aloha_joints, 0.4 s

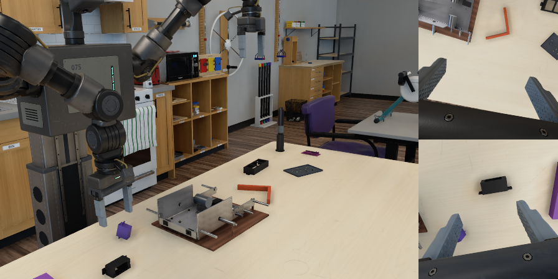R joints 110 28 -133 116 -50 3 -9, 464 -220 162, -1 6 -100, 3 -100 -6, 76. L joints -28 148 40 87 -85 48 125, 500 385 532, 5 -2 -100, 0 100 -2, 110. Torso joints 762. Base. Camera 1217 -822 602, -58 77 -26, 80 60 -2
[-0.482, 2.580, 0.699, 1.513, -1.480, 0.843, 2.178, 1.00, 1.919, 0.481, -2.321, 2.031, -0.870, 0.054, -0.159, 0.69, 0.762, 0.000, 0.000, 0.000]

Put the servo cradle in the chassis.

[-0.482, 2.580, 0.699, 1.513, -1.480, 0.844, 2.178, 1.00, 1.799, 0.477, -2.325, 1.968, -0.847, -0.027, -0.175, 0.69, 0.763, 0.000, 0.000, 0.000]
